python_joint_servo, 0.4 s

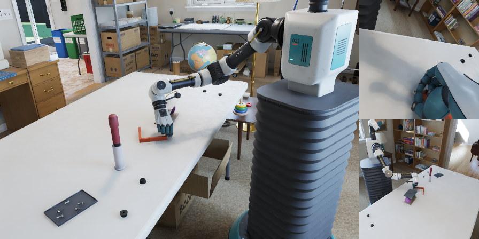R joints 11 47 75 84 -86 -86, 384 -445 8, 1 1 -100, 28 96 1, 0, tips 19 38 106, 20 52 108, 7 45 63, -10 43 56, -22 42 51. Torso joints 357. Base. Camera 1040 605 682, -51 -74 -43, -81 58 -4
arm.servo_j([0.192, 0.817, 1.312, 1.460, -1.497, -1.507])
arm.gripper.move(0.000)
arm.move_thumb(0.019, 0.038, 0.106)
arm.move_index(0.020, 0.052, 0.108)
arm.move_middle(0.007, 0.045, 0.063)
arm.move_ring(-0.010, 0.043, 0.056)
arm.move_little(-0.022, 0.042, 0.051)
torso.move(0.357)
base.move(0.000, 0.000, 0.000)

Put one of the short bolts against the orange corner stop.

arm.servo_j([0.199, 0.806, 1.297, 1.447, -1.499, -1.517])
arm.move_thumb(0.019, 0.043, 0.103)
arm.move_index(0.020, 0.047, 0.105)
arm.move_middle(0.007, 0.044, 0.063)
arm.move_ring(-0.010, 0.043, 0.055)
arm.move_little(-0.021, 0.042, 0.051)
